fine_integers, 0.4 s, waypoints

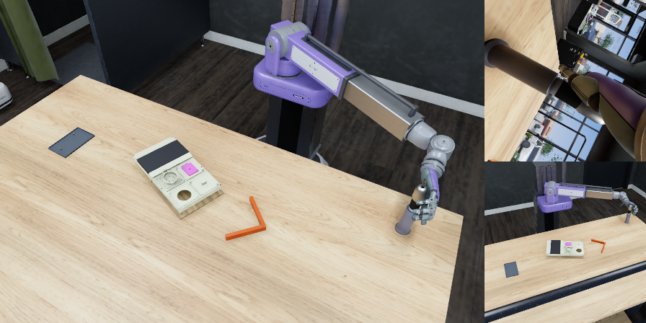R 567 627 141, 73 -62 -29, 64 77 -4, 0, tips 65 96 80, 23 89 110, 5 93 116, -14 87 111, -33 76 96. Base. Camera 1410 559 1021, -61 -35 -71, -50 87 1
56743,62685,14076,6207,17887,-5135,0,6503,9558,8015,2326,8855,10974,474,9280,11599,-1379,8690,11090,-3307,7610,9573,0,0,0

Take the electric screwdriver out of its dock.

54291,64174,13696,5586,18455,-5939,0,6485,9612,8000,2320,8823,10967,512,9262,11557,-1396,8647,11078,-3286,7578,9584,0,4,0
